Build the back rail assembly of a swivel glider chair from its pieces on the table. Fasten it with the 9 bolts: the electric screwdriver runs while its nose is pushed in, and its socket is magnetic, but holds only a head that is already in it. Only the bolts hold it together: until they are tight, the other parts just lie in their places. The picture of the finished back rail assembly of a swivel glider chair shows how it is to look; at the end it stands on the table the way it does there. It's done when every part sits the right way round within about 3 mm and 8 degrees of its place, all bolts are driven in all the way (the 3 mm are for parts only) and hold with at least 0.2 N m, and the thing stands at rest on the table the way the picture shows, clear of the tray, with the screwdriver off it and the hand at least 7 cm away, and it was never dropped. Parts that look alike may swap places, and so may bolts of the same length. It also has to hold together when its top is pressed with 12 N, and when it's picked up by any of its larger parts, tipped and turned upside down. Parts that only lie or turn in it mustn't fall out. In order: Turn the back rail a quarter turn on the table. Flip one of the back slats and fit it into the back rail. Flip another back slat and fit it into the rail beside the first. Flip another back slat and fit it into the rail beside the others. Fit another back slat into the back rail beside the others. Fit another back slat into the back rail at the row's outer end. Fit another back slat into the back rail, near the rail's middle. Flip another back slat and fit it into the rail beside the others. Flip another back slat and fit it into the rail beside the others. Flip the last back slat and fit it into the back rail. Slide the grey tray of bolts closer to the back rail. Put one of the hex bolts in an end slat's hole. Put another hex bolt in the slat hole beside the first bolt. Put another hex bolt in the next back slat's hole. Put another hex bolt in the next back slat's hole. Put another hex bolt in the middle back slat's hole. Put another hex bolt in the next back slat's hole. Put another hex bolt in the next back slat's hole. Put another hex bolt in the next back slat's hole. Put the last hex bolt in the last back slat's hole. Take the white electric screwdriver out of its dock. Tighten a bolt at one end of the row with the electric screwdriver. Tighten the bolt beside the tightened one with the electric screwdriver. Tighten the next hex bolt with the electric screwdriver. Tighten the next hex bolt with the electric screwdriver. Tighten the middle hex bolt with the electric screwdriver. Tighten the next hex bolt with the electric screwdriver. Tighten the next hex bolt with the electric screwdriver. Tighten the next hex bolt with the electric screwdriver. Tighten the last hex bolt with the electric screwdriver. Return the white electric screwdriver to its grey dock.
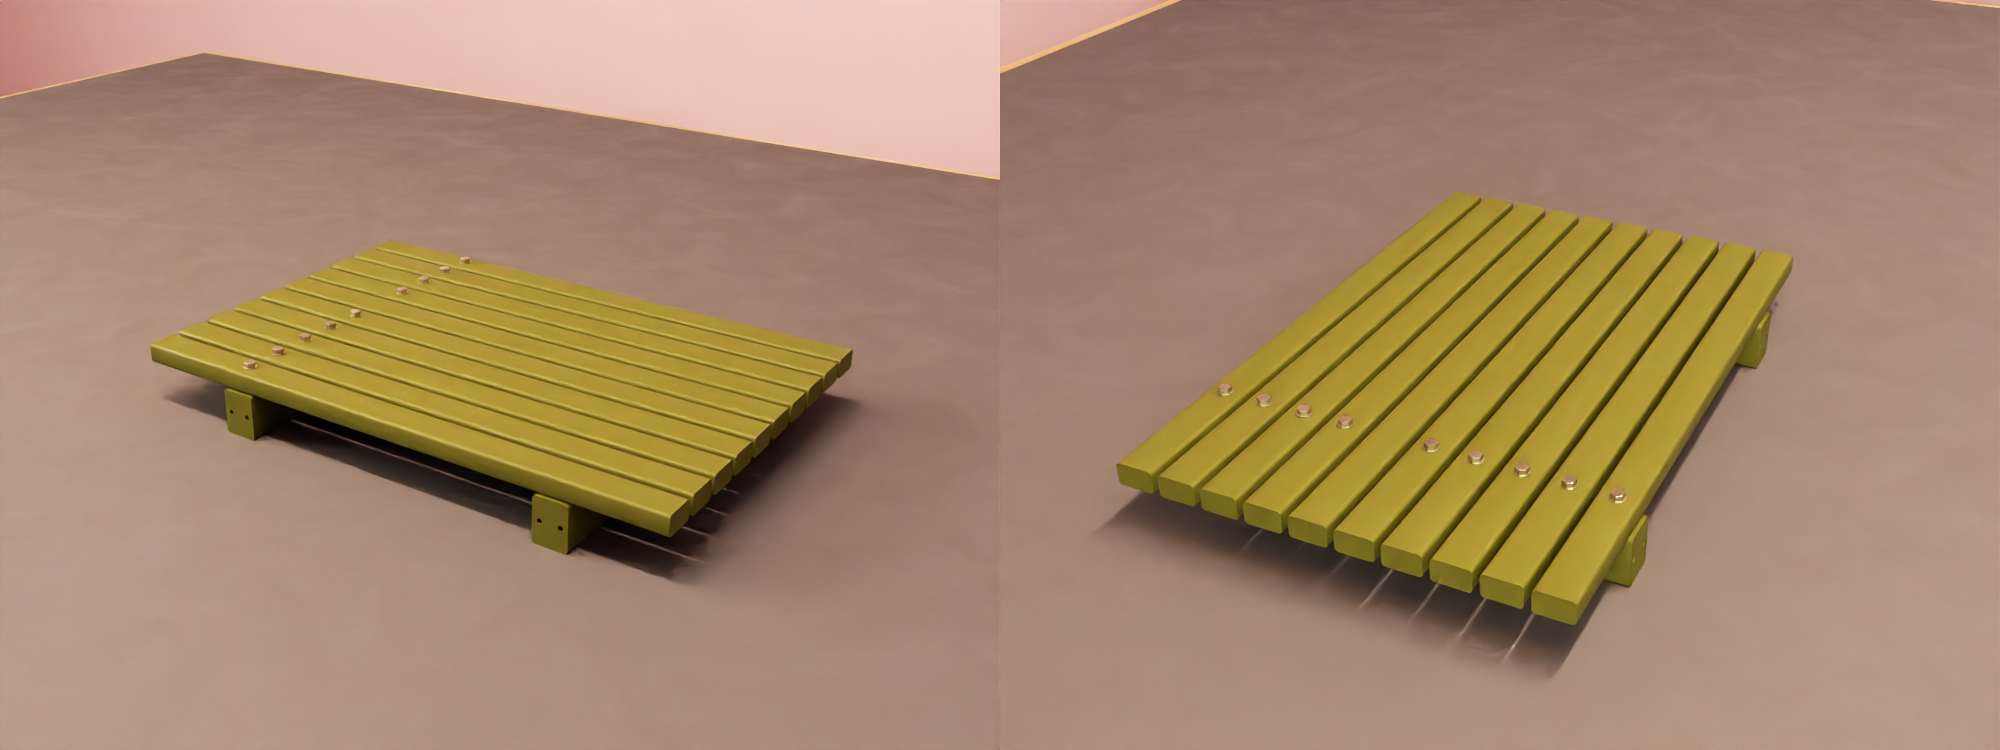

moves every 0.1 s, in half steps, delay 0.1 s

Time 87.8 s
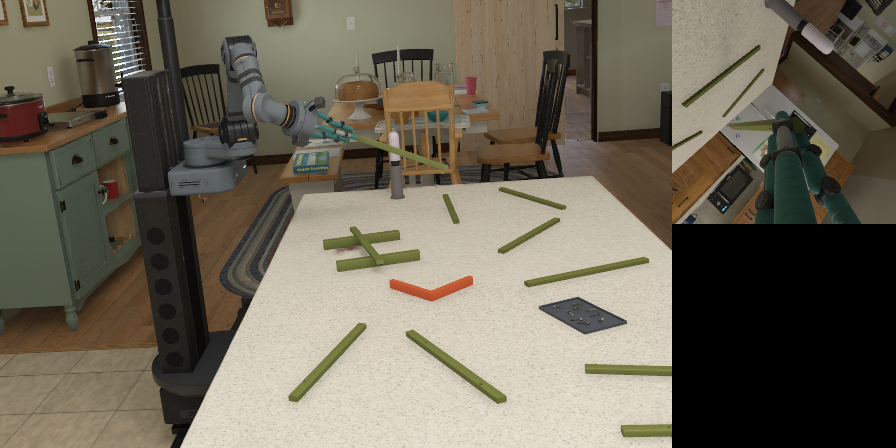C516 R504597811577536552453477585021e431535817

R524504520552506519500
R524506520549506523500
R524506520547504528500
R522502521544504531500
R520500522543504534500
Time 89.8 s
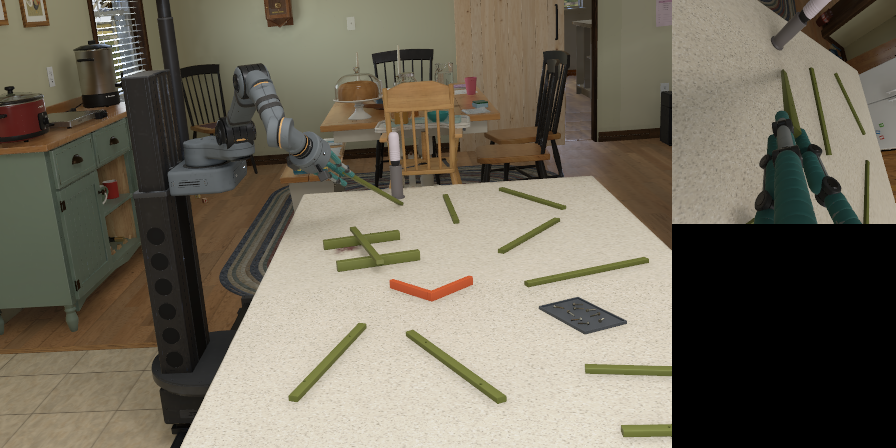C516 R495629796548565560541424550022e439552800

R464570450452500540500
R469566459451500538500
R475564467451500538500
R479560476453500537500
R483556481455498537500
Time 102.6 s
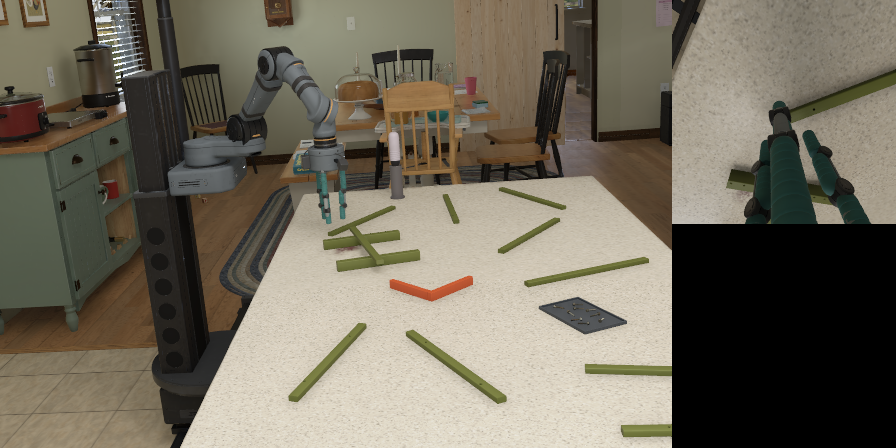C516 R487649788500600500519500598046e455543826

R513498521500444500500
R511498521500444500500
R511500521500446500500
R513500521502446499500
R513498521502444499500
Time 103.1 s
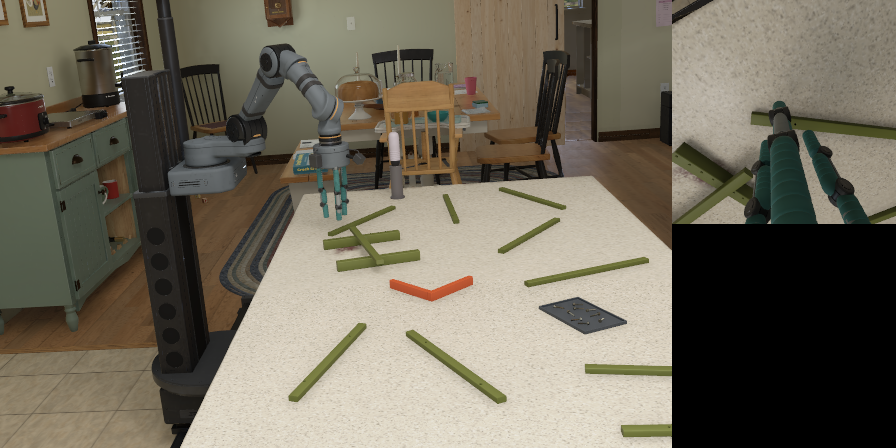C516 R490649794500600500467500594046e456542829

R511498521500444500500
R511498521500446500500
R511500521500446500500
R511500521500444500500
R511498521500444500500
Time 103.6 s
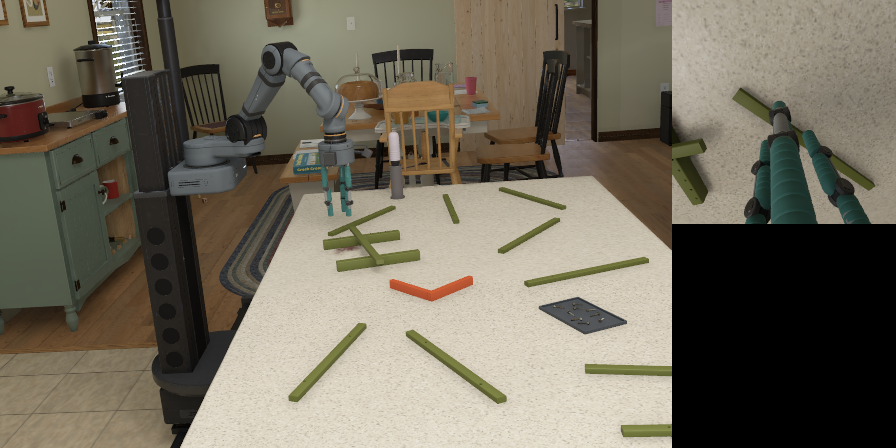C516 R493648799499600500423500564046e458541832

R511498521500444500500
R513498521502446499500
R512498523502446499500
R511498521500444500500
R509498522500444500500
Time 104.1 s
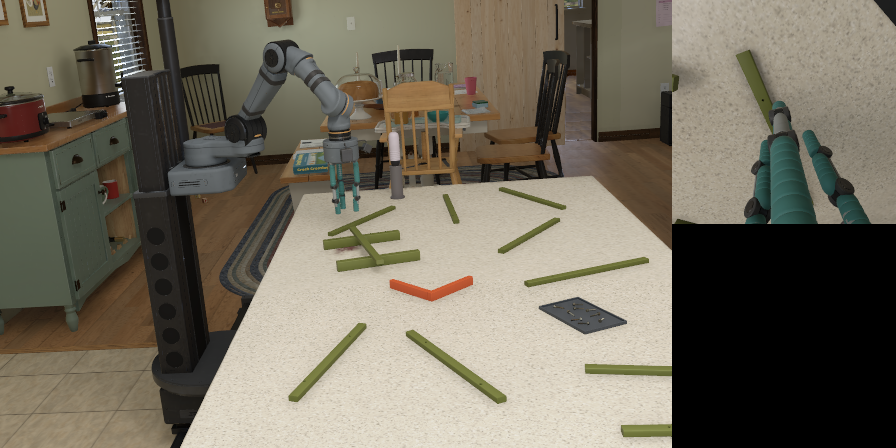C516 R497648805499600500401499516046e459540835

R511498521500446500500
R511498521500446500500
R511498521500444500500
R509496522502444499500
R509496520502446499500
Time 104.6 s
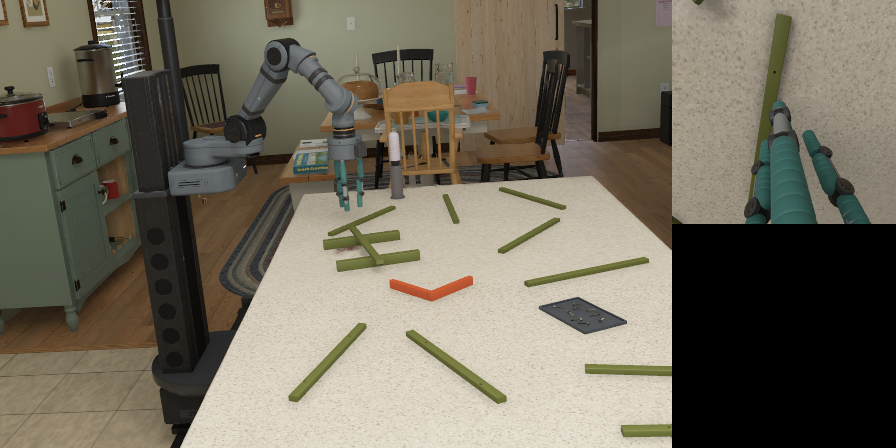C516 R499647811500600500407499464046e459539837

R510498519500446500500
R513500521500444500500
R514500522500444500500
R511498521500444500500
R511498521500444500500
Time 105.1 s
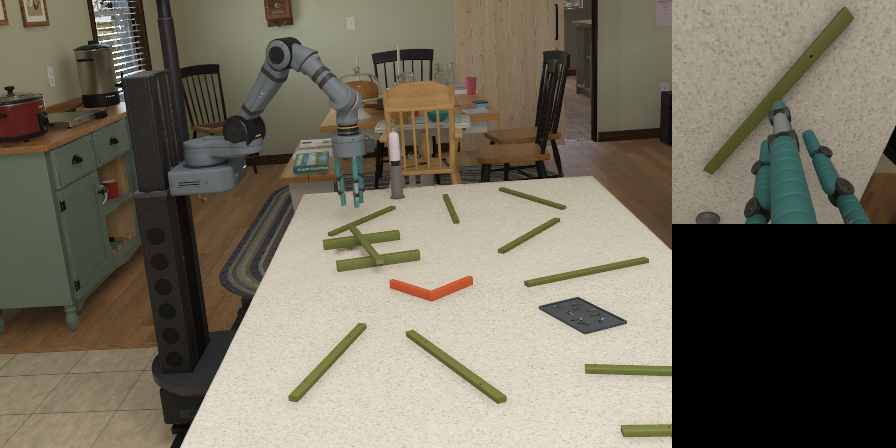C516 R503647817500600499438499421046e461538840

R511498521502446499500
R513498521502446499500
R512498519500446500500
R515498520500444500500
R520498522500444500500
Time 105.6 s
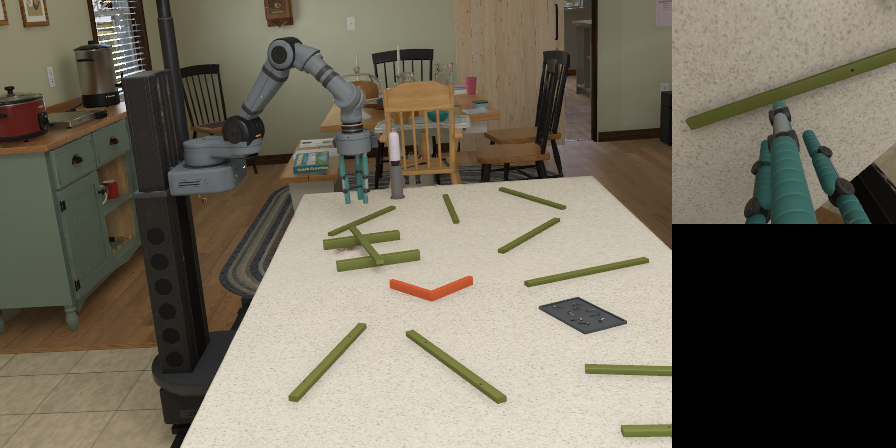C516 R506646823500600500486500401046e462538842

R526498520500446500500
R532498519500446500500
R536496519500444500500
R541498520500444500500
R545498520500444500500
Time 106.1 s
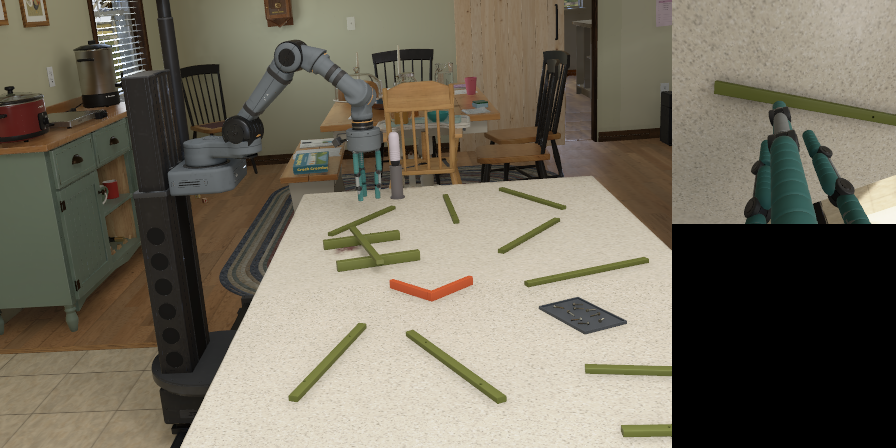C516 R515645828500600499538500408046e467542844

R544498522500444500500
R541498520500448500500
R535500516501456497500
R526502511501466497500
R518502507500478500500
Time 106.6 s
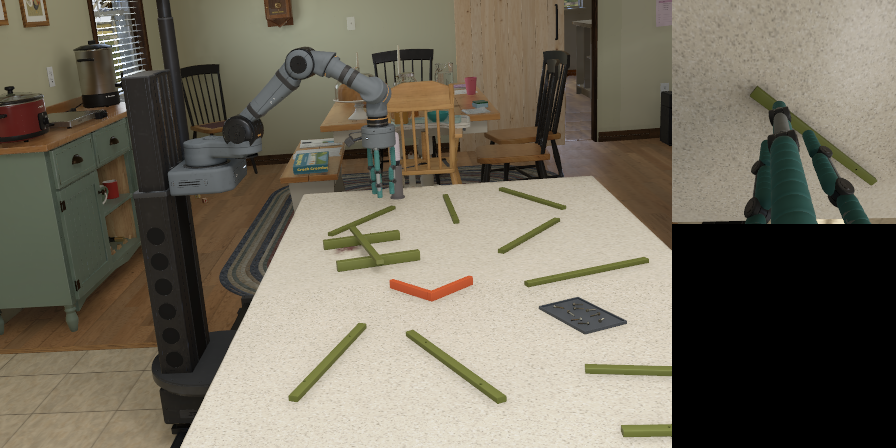C516 R525645833500600500575500433046e473547846

R511500506500488500500
hold
hold
hold
hold
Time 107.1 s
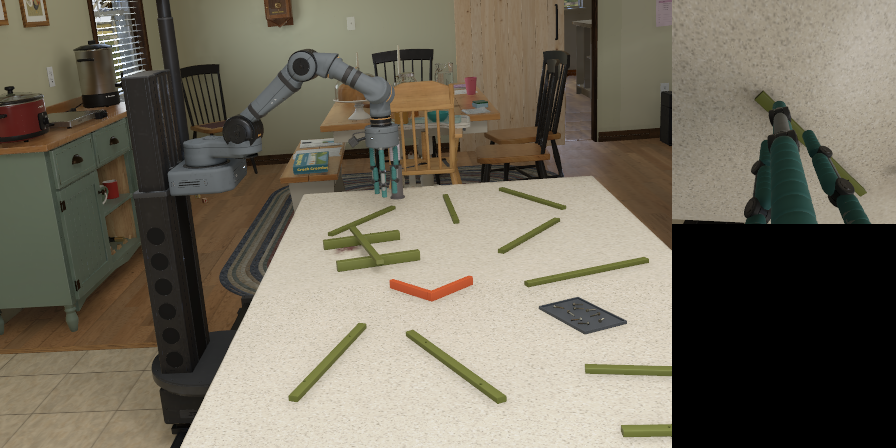C516 R527645833500600500578500437046e474548847

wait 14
R500502500500500500496
R500508500
R501518502
R501528502
R502536504
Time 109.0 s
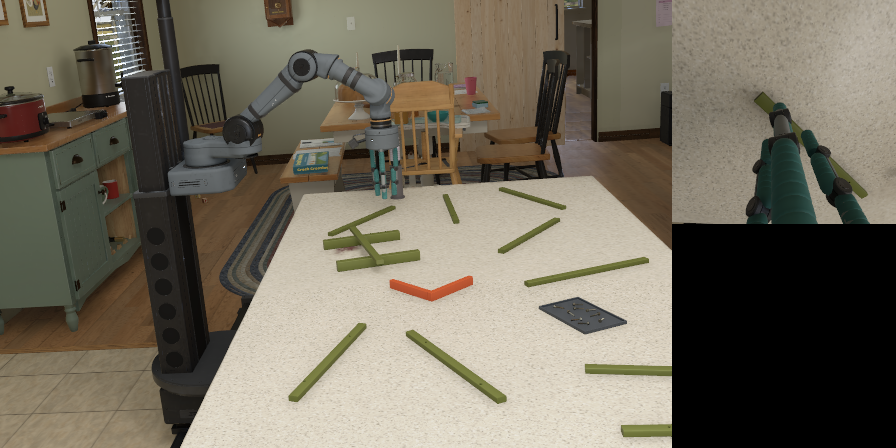C516 R527648833500600500578500437042e475550846

R499540503
R499538503
R500530500
R500520500
R500512500
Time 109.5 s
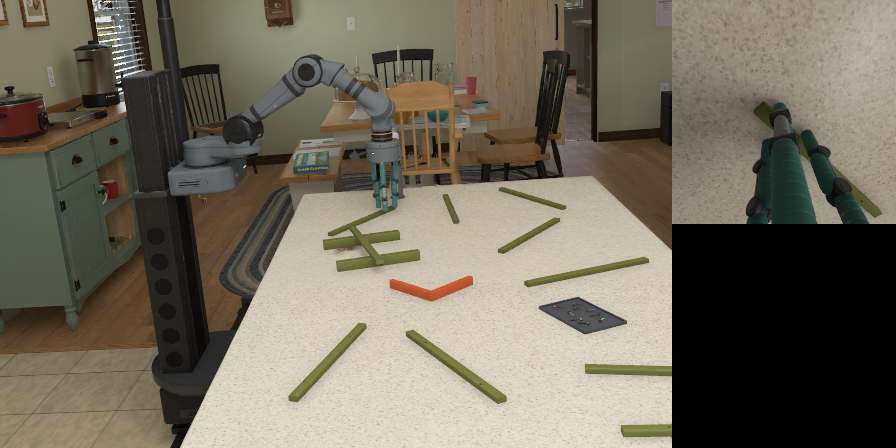C516 R527657834500600500578500437042e478553846

R500506500
hold
hold
R500500500500500500460
R500500500500500500460
R500500500500500500460
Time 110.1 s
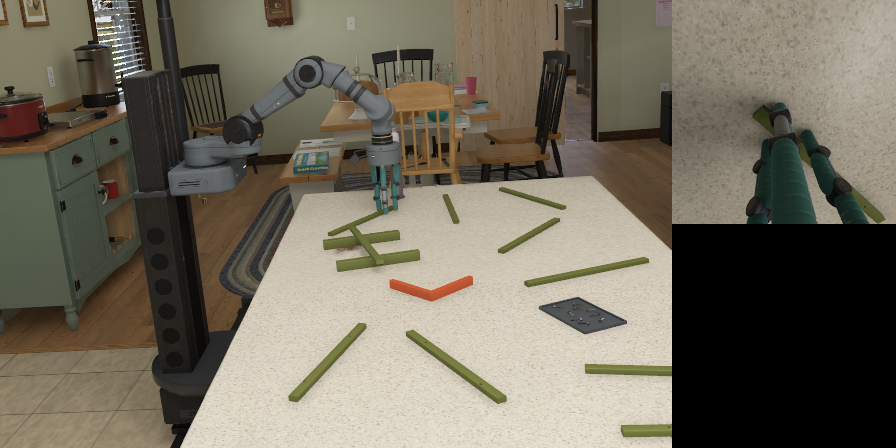C516 R527659834500600500578500437040e478554846

R500500500500500500464
hold
hold
hold
hold
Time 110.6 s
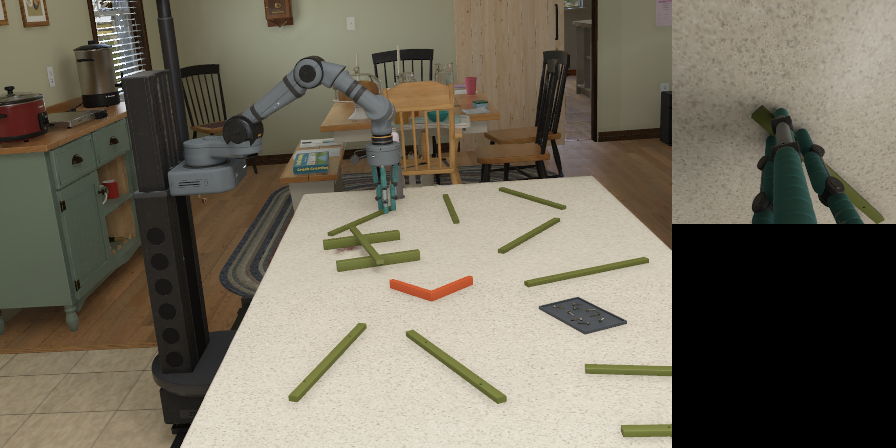C516 R527659834500600500578500437028e478554846

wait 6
R500498500
R501486502
R505470502
R511448506499500498500
R522432510501502493500
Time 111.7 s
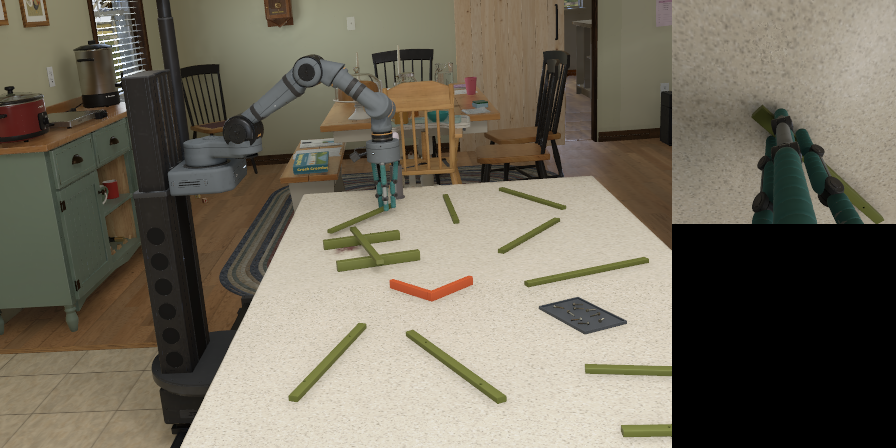C516 R527654834500600500578500437027e477551847

R537424515505504485500
R553422517510506476500
R570426520515510468500
R578428521517514462500
R580430520520514459500
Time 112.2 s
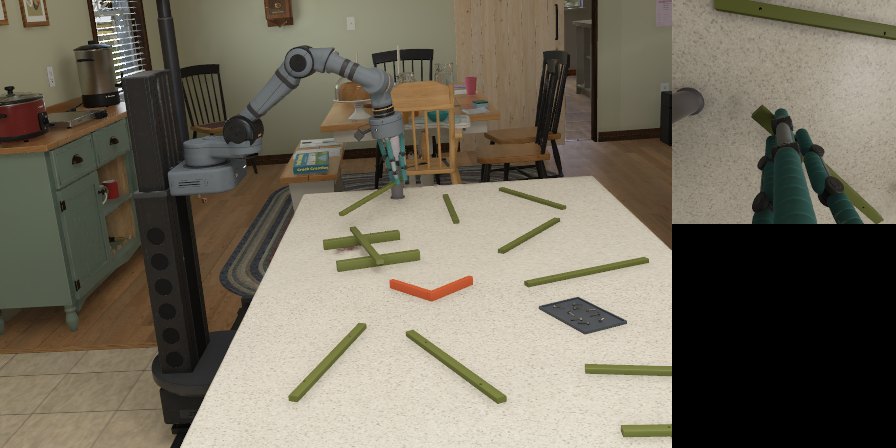C516 R541634839521597507572489432027e470544847

R581430522521512456500
R579430523521512456500
R580430525521514458500
R579428523524512459500
R580428518526510459500
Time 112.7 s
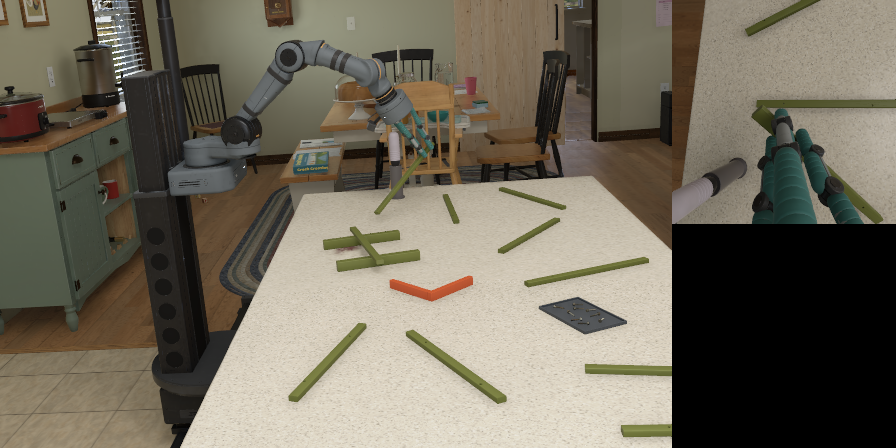C516 R563615846557579520557479421027e465541845

R579426516526510459500
R580426518526510459500e501522478
R581430522528508458500
R583436521530508457500
R585444520530508457500
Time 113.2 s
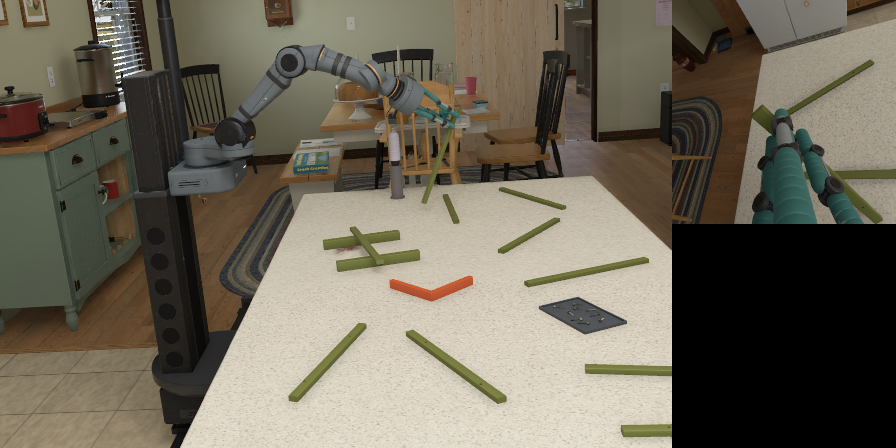C516 R585595852583546530542481411027e468548840

R587452522531506456500
R589462521533504455500
R587472520533504455500
R578478519530504459500
R564482516526502465500
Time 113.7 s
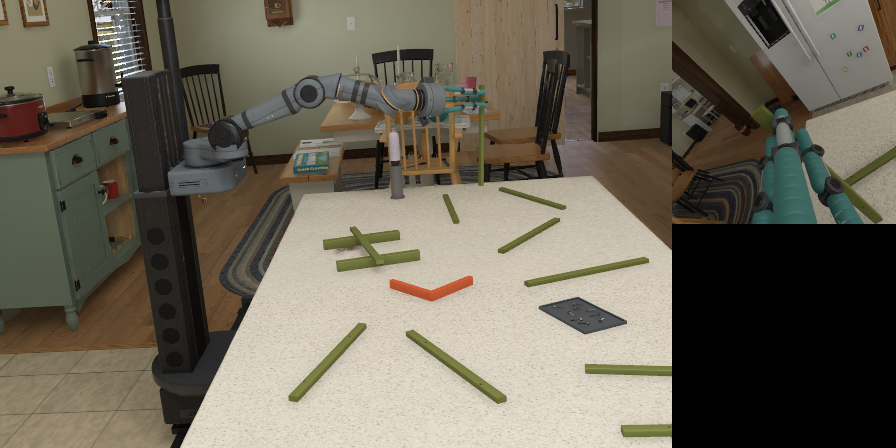C516 R608584858594501534534494406027e483578840

R544486512518502475500
R527492506511502485500
R512494502
hold
hold
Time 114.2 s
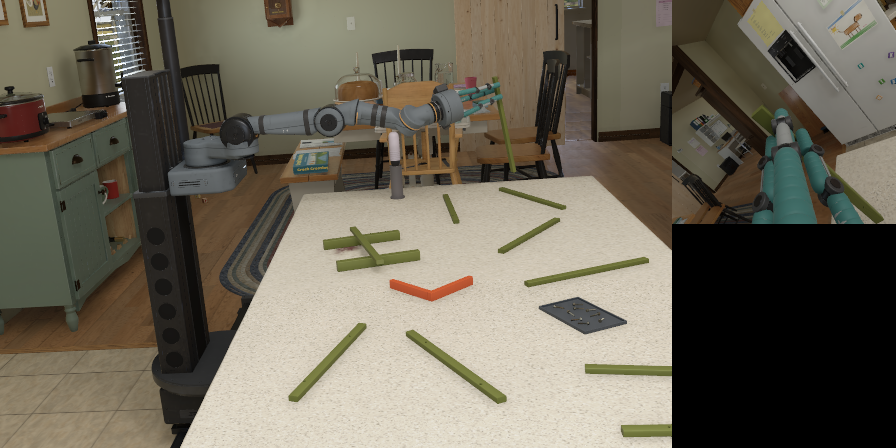C516 R617581860593482533533499406027e490590845

R500502500502500499500
hold
hold
hold
hold
hold
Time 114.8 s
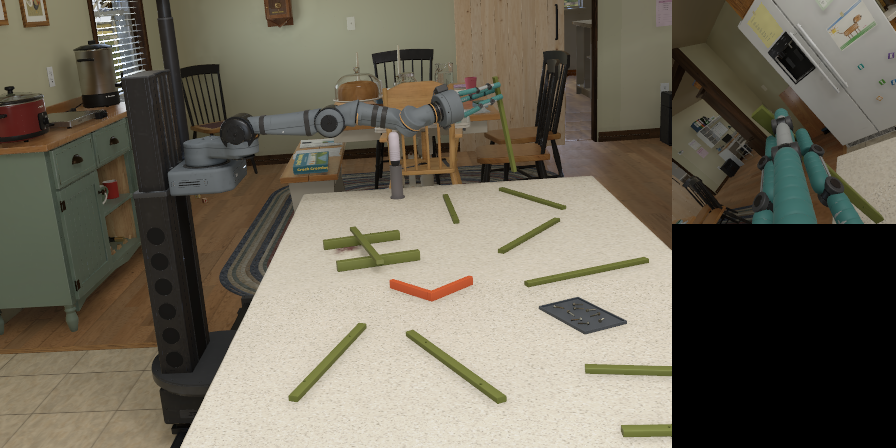C516 R617581860593482533533500406027e490591845

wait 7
R500506500
R500516500
R501526502
R503532503
R502536504
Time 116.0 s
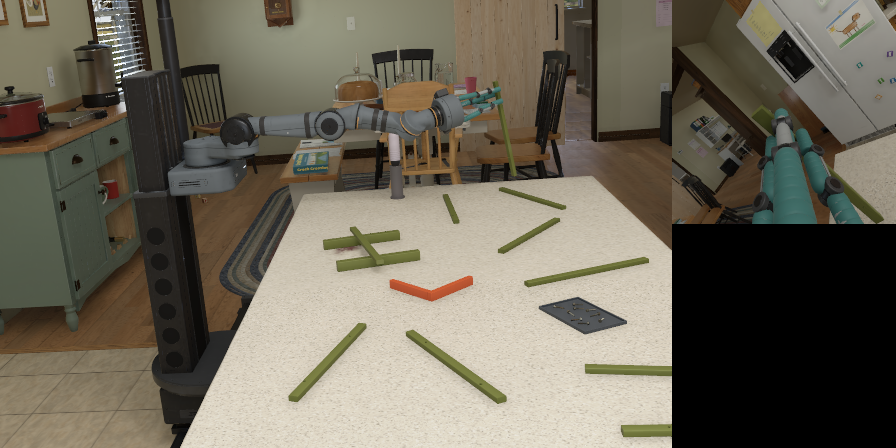C516 R617586860593482533533500406027e491595845

R502538504
R502538504
R501534502
R498526501
R492518497
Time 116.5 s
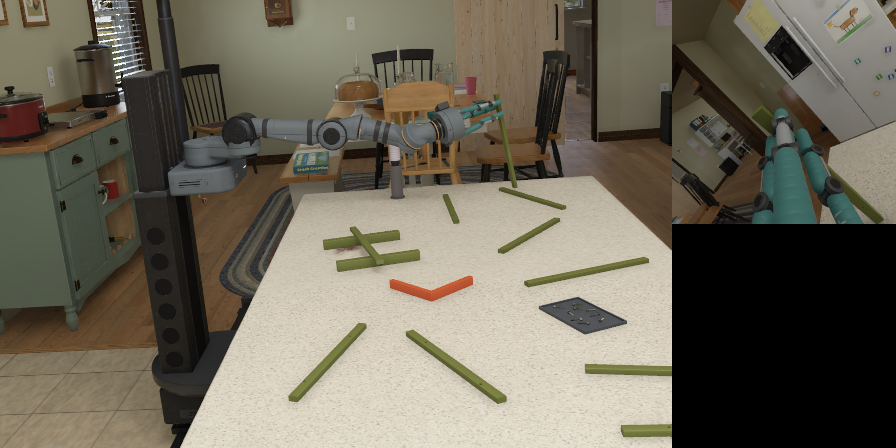C516 R617596861593481533533500406027e491602846

R482508494
R473504488e475494476
R468500485
R468500485
R469504487
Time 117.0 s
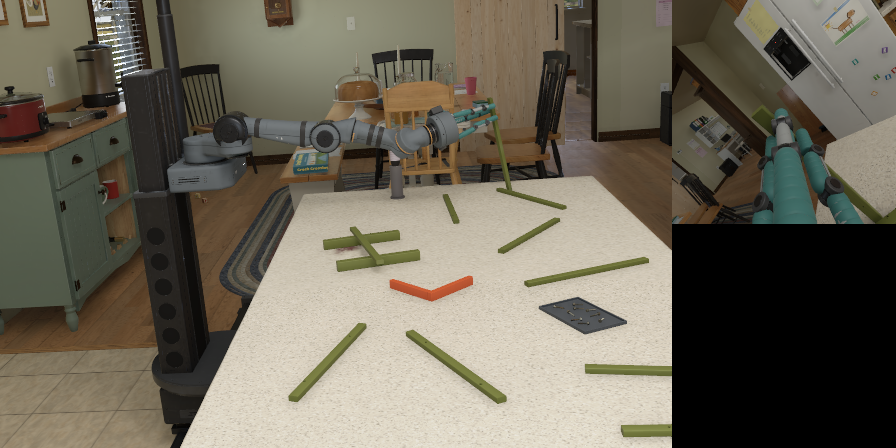C516 R611597858593481532533500405027e484602841

R468500485
R468498481
R472498479
R474502479e476490480
R472500481
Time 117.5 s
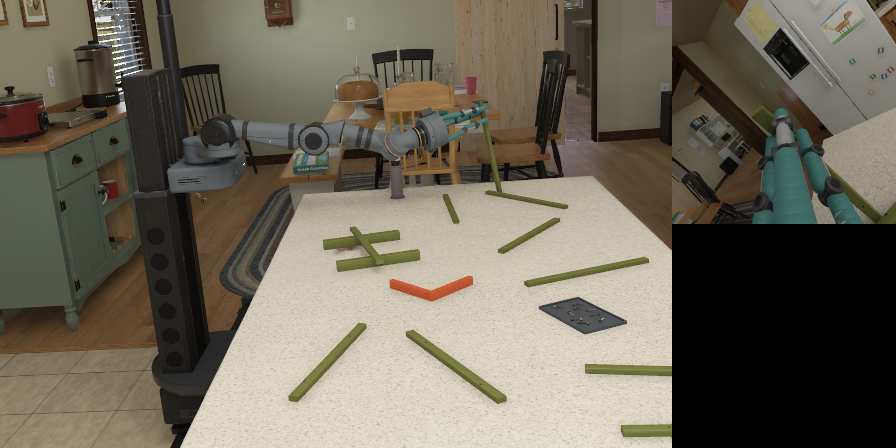C516 R602597853593481532533500406027e476601835

R474492480
R480484483
R488470488
R493460494
R497452499
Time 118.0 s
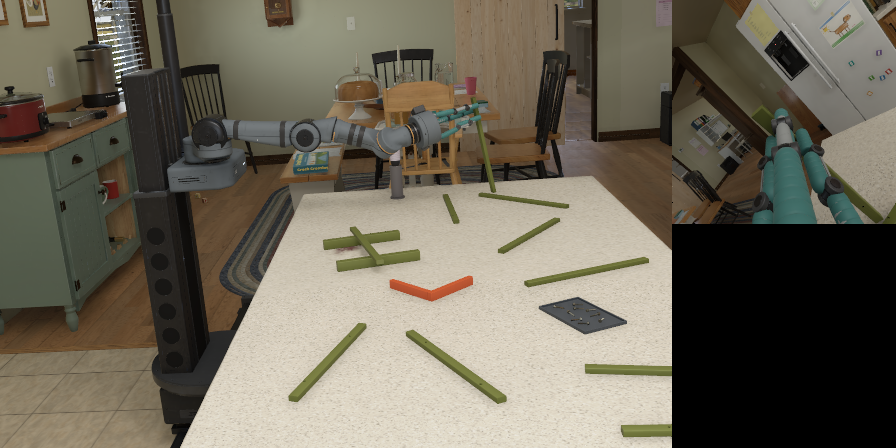C516 R598592849593481533533500406027e471597832

R500454500
R501464502
R500478500
R500490500
hold
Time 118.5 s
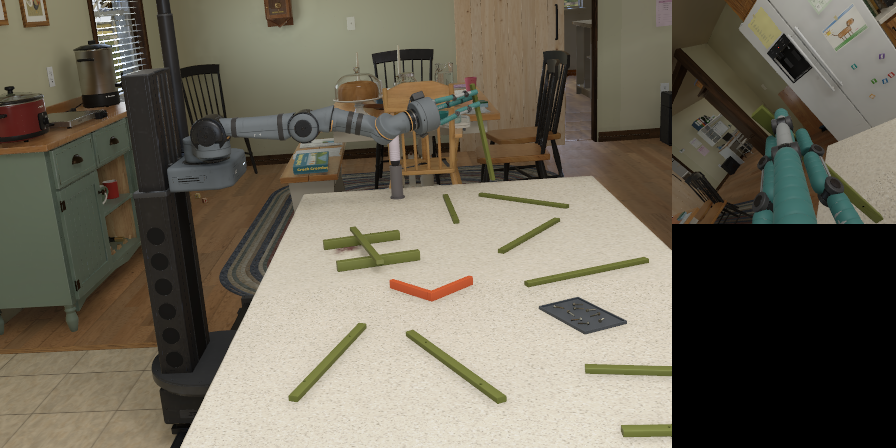C516 R598583850593482533533500406027e471591832

hold
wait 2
R497500499498500501500
R493500499494500507500
R481502497490500513500
R465504495483500522500
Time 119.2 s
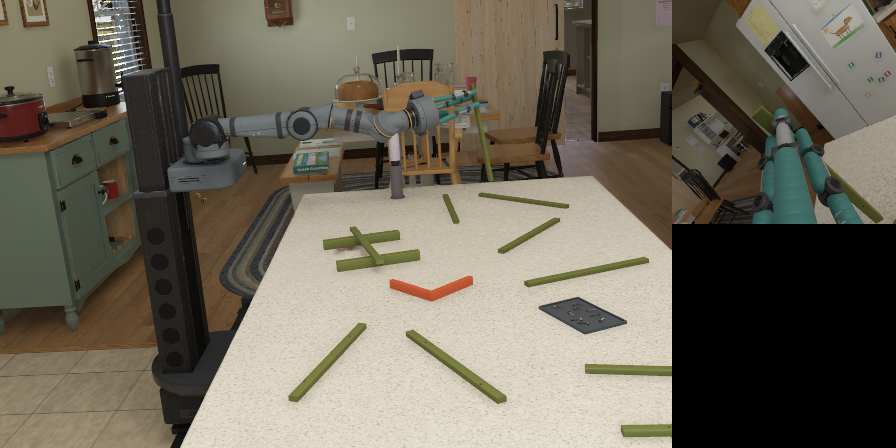C516 R596584849594487533533498406027e468587831

R453508492478500529500
R441512490473498538500
R434520489470496541500
R432530488469496544500
R434544487469494544500
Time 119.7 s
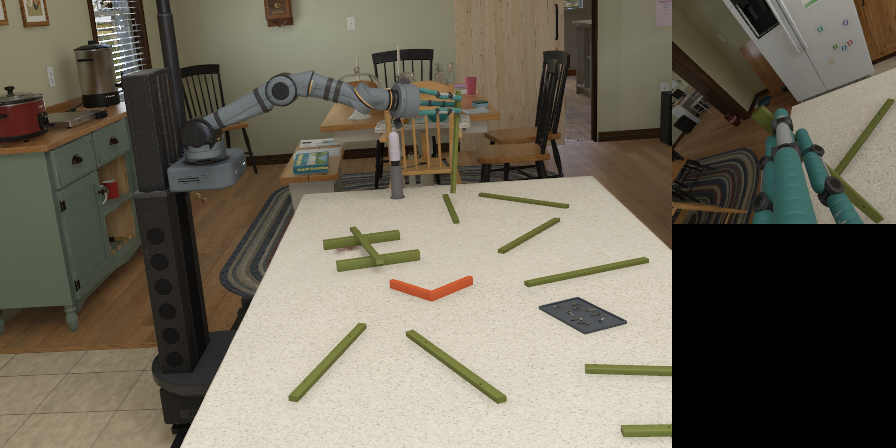C516 R580588846591527532536486408027e456556830

R435558486469492544500
R436568488469492544500
R437576490471492545500
R435582491471490545500
R433586490472490547500
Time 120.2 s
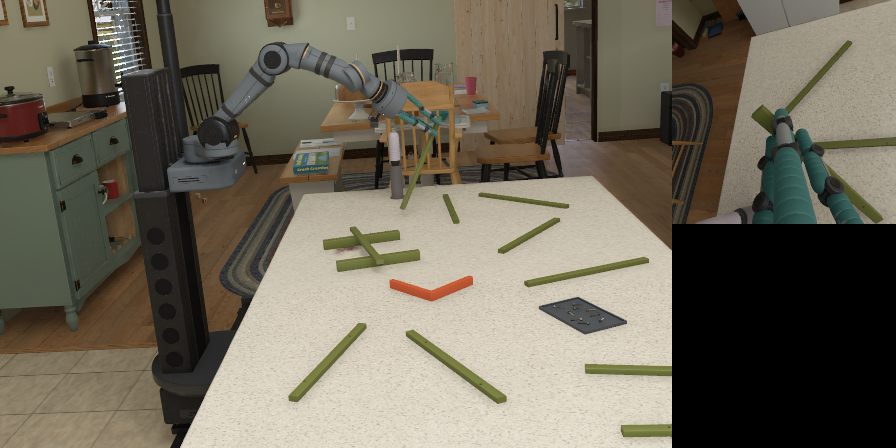C516 R562606843570567525551478417027e455539835

R433584490472490547500
R434584487474488546500
R433584485474486546500
R430580484477486547500
R431576486478486546500
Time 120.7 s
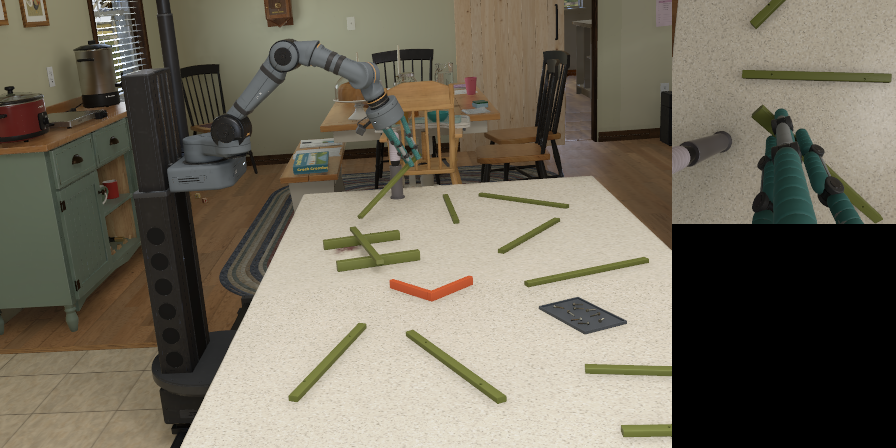C516 R544628839534593512568485428027e464541841

R434578487479486544500
R440580486482488540500
R449580487485490532500
R460576489490494524500
R472568490495496513500
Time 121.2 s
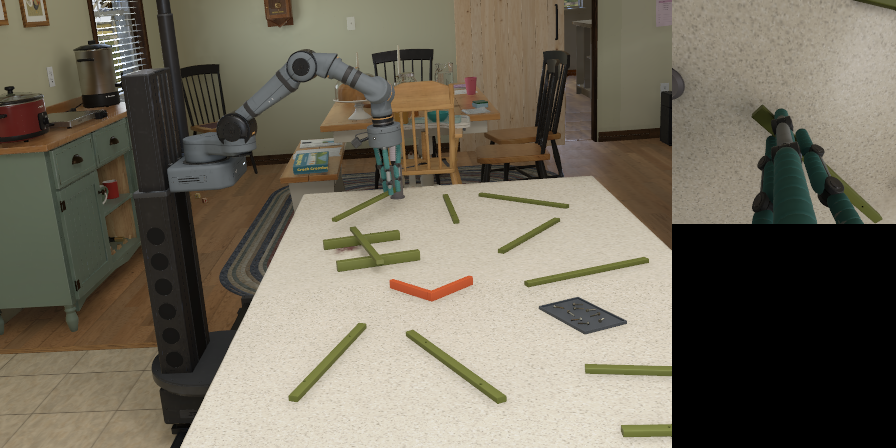C516 R529649835502600501578499437027e475550844

R484556494498498505500
R492538497
R496520500
R498510501
hold
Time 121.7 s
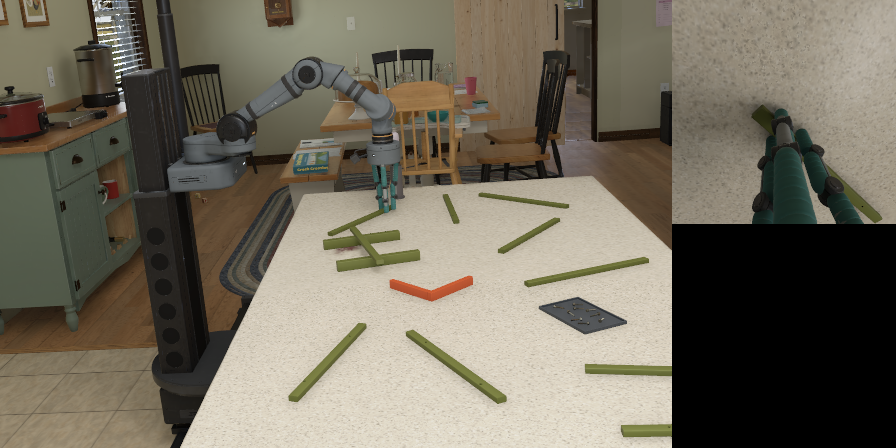C516 R527658834499600500578500438027e478554843

R500502500
hold
hold
hold
R500500500502500499515
R500500500502500499511
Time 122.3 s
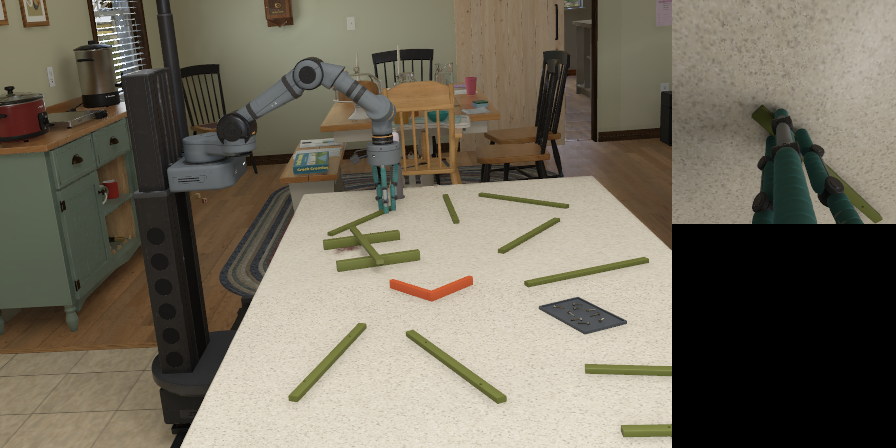C516 R527659834499600499578500438028e478554843

hold
hold
hold
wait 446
R500496500500500500508
R500486500
